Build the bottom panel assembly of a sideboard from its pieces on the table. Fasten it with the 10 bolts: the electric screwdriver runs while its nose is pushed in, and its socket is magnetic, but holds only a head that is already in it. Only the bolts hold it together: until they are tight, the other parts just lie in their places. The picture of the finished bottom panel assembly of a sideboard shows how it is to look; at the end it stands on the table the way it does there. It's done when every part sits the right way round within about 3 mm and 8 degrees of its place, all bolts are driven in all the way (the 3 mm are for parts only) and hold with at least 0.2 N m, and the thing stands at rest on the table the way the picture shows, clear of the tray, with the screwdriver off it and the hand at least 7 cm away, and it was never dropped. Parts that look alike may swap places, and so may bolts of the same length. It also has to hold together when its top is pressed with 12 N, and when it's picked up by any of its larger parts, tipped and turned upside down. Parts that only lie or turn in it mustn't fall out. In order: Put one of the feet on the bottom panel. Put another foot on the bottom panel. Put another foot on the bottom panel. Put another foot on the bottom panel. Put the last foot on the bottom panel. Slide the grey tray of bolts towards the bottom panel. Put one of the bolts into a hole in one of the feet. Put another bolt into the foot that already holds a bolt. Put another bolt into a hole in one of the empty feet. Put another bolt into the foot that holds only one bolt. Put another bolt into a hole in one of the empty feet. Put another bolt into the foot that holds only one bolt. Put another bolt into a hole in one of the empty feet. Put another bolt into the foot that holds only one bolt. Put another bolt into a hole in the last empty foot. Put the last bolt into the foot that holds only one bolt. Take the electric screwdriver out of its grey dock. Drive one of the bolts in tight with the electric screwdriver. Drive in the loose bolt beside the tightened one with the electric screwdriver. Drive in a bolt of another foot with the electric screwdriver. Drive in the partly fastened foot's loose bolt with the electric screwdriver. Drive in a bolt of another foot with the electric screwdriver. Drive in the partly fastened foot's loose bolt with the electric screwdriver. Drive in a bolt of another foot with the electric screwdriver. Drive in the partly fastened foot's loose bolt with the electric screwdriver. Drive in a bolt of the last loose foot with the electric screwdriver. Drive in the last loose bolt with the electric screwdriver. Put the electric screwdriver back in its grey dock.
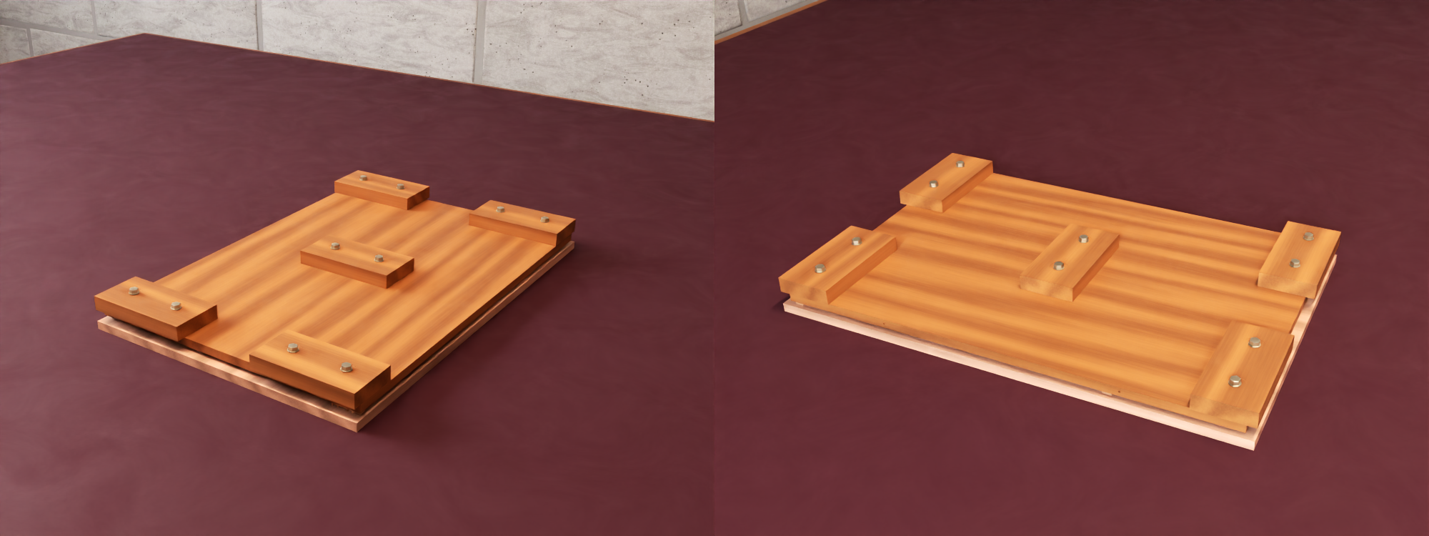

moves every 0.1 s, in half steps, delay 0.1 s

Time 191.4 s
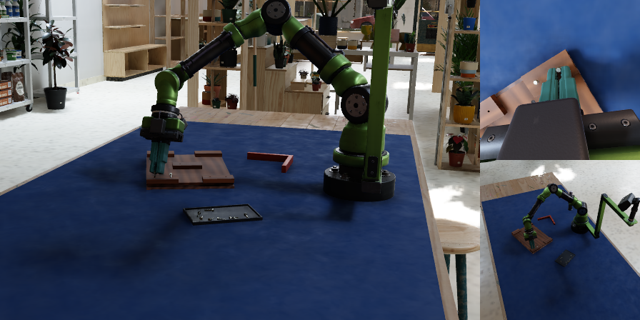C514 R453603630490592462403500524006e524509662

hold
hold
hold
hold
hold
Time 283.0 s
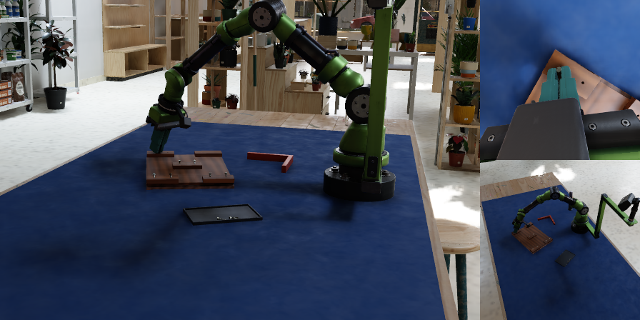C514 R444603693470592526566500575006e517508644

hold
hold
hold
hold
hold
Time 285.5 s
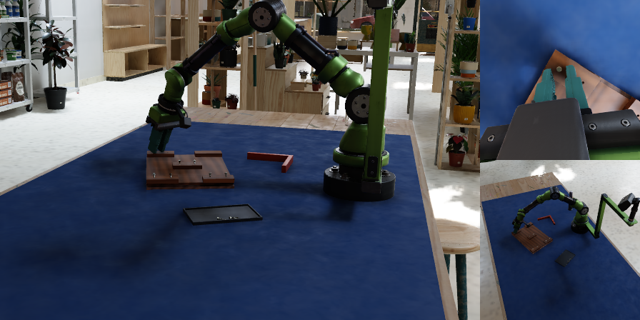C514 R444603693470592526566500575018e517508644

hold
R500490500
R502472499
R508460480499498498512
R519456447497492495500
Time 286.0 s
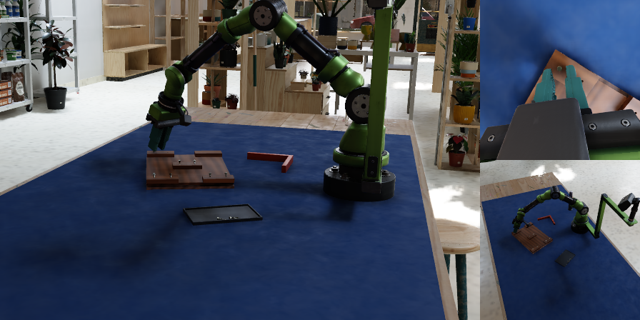C514 R445599693470592526566500575018e519505643

R526462423495486493500
R528472409495486493500
R531480402495486493500
R533484402494484492500
R533486402494484492500
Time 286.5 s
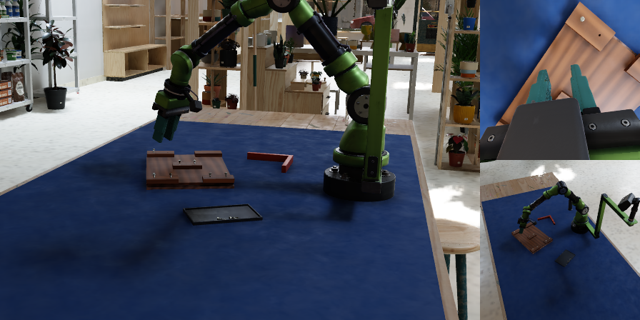C514 R452591672472594519557500582030e528495635

R533488402494484492500
R532490403494484492500
R533492402496484491500
R533498398496484491500
R531502399496484491500
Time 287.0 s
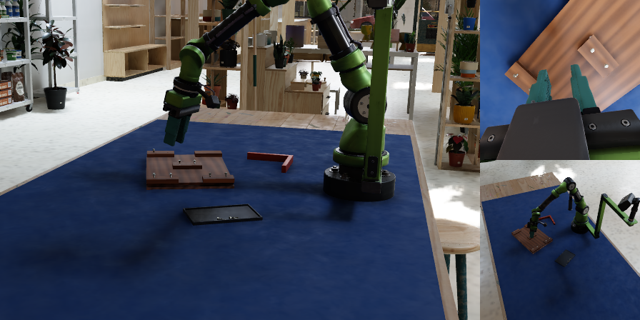C514 R463587643478597511542500591030e540488625

R532504401496486491500
R535502401497486492500
R537504400497484492500
R537506400496484491500
R537510400496484491500
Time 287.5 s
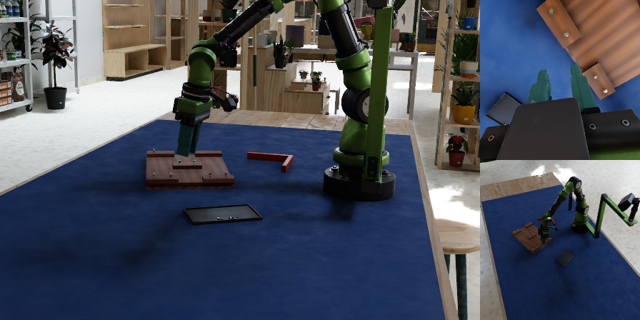C514 R472588618484598506530499595030e544486620

R536512403497484492500
R536516406497484492500
R532520408497484490500
R530522407497486490500
R530524407499486491500
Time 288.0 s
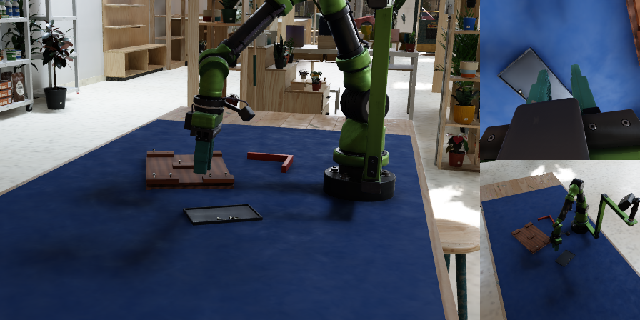C514 R483593589493600501514500599030e543488612

R530526407497484492500
R530524412497484492500
R524524431498490494500
R514526458500494497500
R506522481
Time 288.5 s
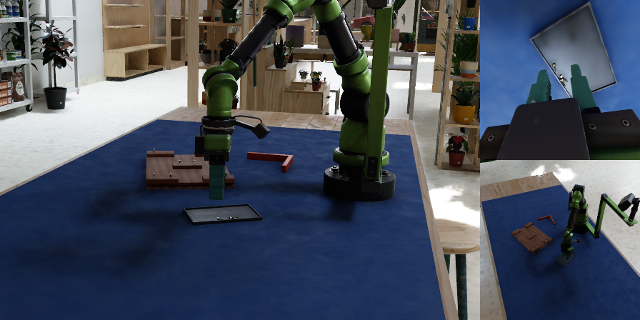C514 R491599568499600500502500600030e540492604

R503510493
hold
hold
hold
hold
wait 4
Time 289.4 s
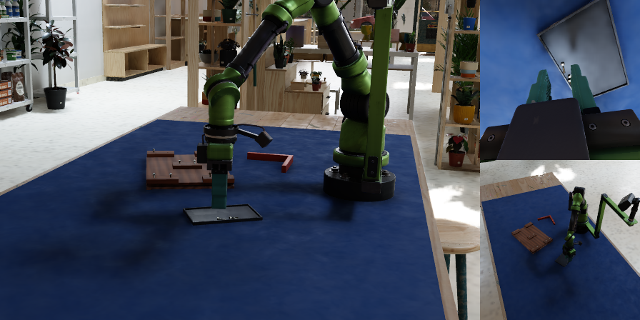C514 R492602565499600500501500600030e539493602

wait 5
R498506501499500498470
R497516500
R499524498
R500524500
R500518500
R500512500
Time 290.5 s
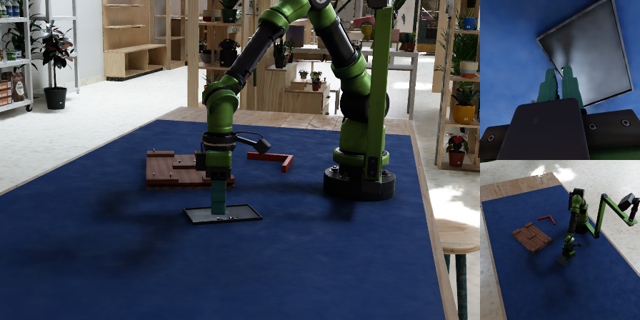C514 R492607565500600500501500600000e536496600

R500508500
hold
R500502500
hold
R500500500
hold
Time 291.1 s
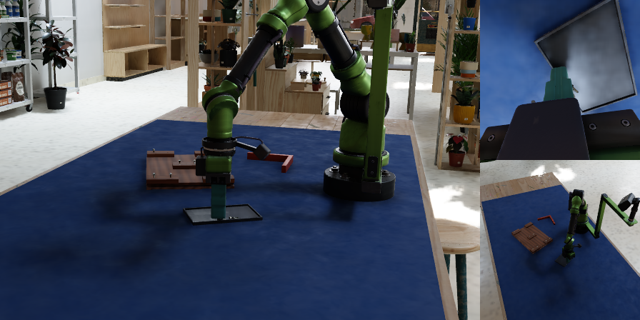C514 R492608565500600500501500600000e535496600

hold
R500502500
hold
R500502500
R501502504
R500502510
R500502514
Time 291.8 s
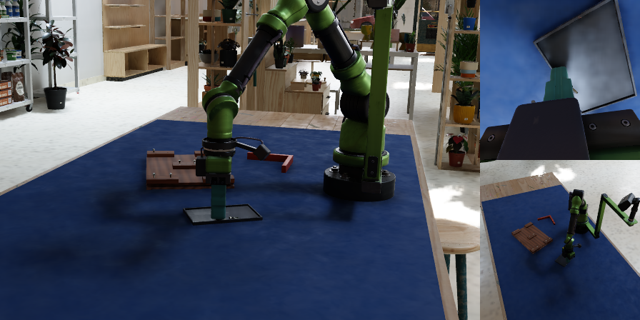C514 R492609566500600500501500600000e535496600

R500502517
R500502517
R500502514
R500502510
hold
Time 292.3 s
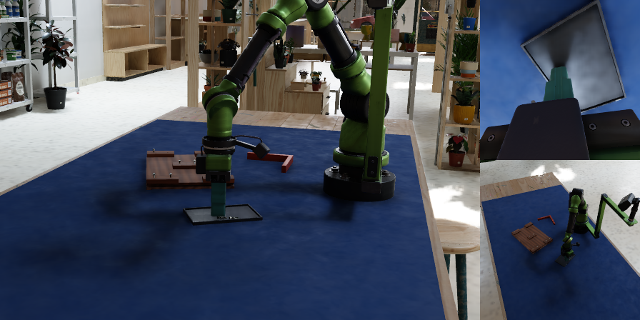C514 R492609570500600499501500600000e535495602

R501502502
hold
R500502500
hold
hold
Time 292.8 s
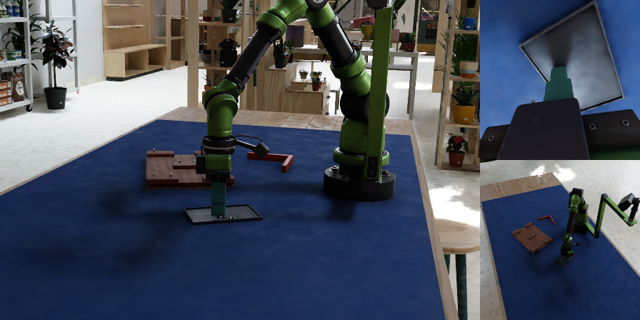C514 R492609570500600500501500600000e535495602

hold
hold
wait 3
R500500500
R502486499
R502472499500500493540
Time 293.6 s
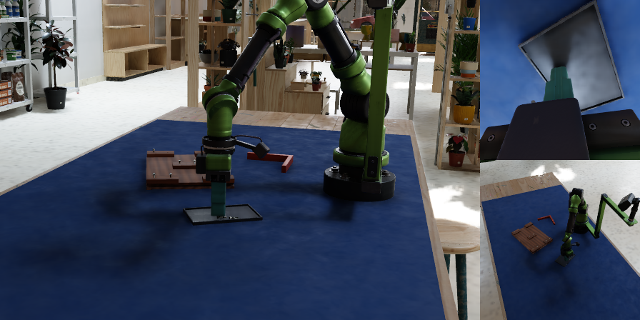C514 R492608570500600500501500600000e536495603

R497472500500502476500
R493476500500504458500
R490480500496504449500
R492484499496506446500
R492488499496506446500
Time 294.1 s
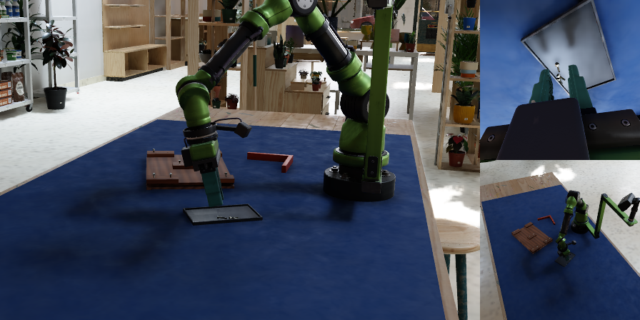C514 R491602570527596499503500600032e527500604

R492490499495506445500
R491492501495506445500
R490496500493506446500
R490500500494504447500
R490504500495504452500
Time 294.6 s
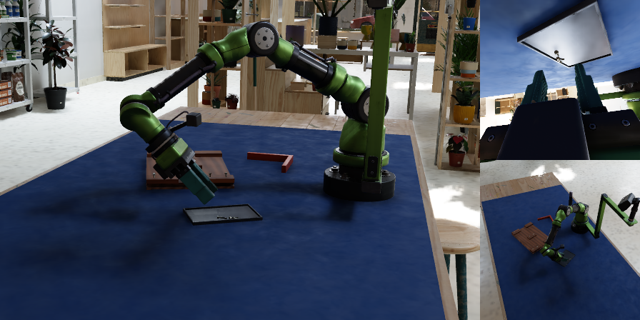C514 R487599570575566492510501600040e506530605

R494516499496504471500e469590515
R497526500498502487500
R500518500
R500508500
hold
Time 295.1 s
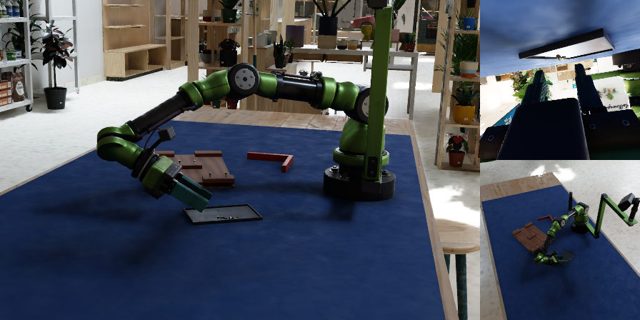C514 R486602570586550490512501599040e501544607

hold
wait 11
R500500500500500500471
hold
hold
hold
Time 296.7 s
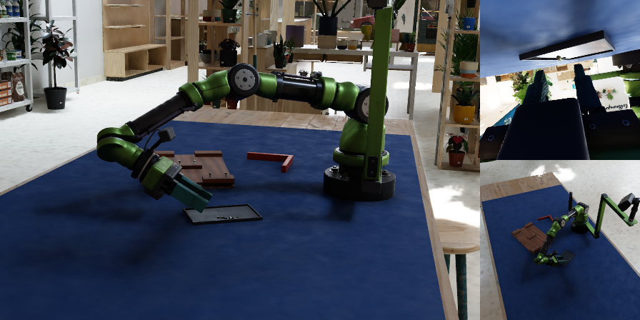C514 R486603570586550490512500599024e501544607

hold
hold
R504502499500502500500
R520506498500504500500
R532510497500506500500
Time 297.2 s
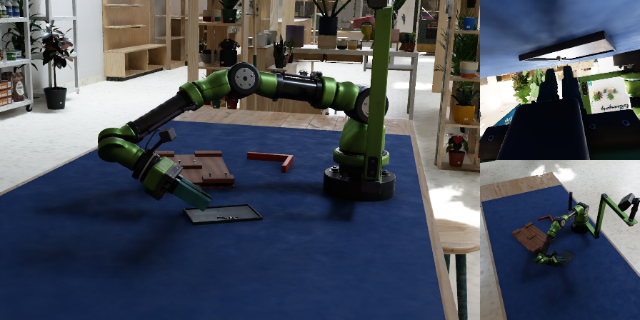C514 R487603569586550489513500599011e501543607

R534516496500508500500
R528520497500506500500
R514516500500504500500
R503512500500502500489
hold
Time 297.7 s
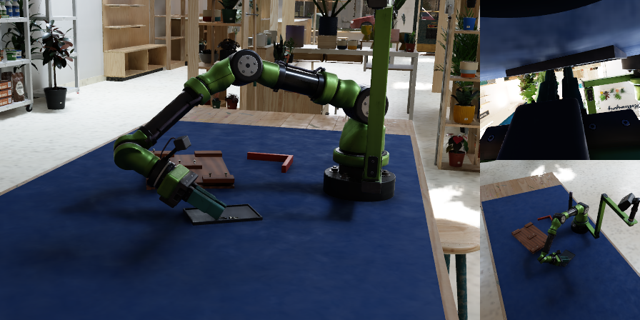C514 R494607569585550484518500598011e502537609

R500504500
hold
hold
hold
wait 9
R500496500
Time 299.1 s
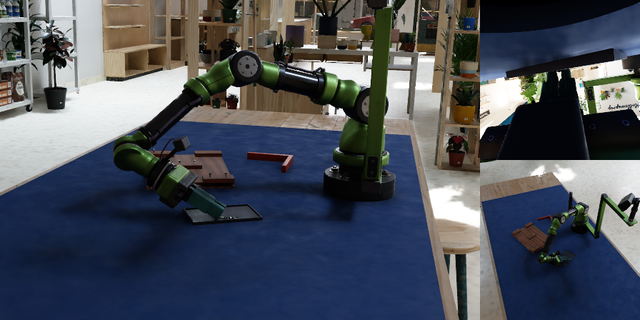C514 R494607569585549484518500598006e502537609

R500478500
R497460512501502504500
R490452537502504513500
R483454562505508521500
R478464580507510527500
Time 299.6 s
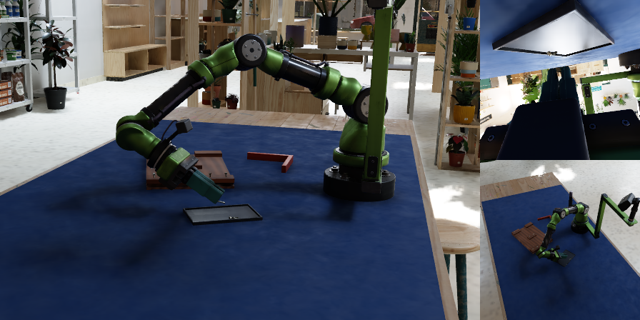C514 R491598577579558482521501598006e506523614

R476472591508512529500
R474474595510512527500
R471474594511512529500
R469478594512512531500
R468484597512512531500
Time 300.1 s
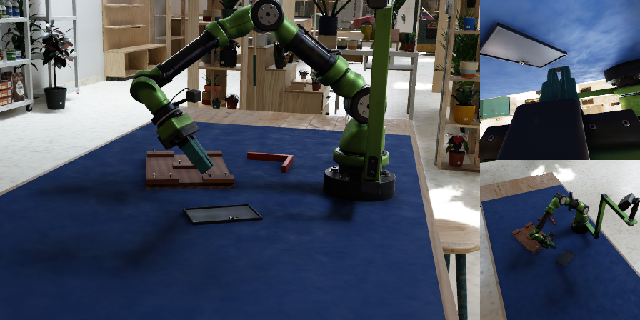C514 R484591600560578480532500595006e514508624

R471486597513512528500
R473488596513514528500
R473490593514514530500
R473492593515512528500
R470494595515512528500
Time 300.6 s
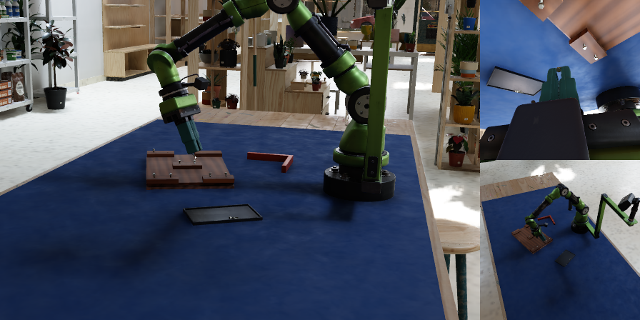C514 R475587626533593484544501590006e524498631

R468498597517512527500
R468502597517512527500
R469502598517514527500
R471502600519514526500
R472506599520512528500
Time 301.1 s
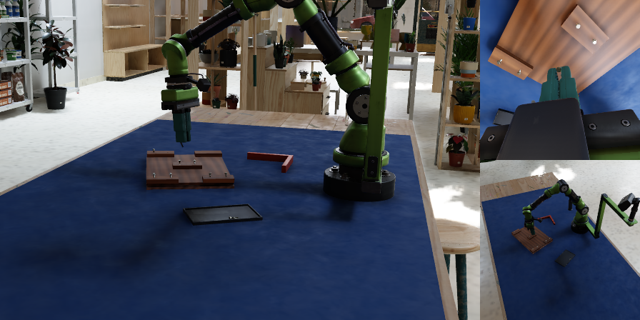C514 R465587656503600498556500583006e530494638

R472510599520512528500
R472512599520514525500
R473512600522514524500
R473512600522512524500
R474516597522512524500
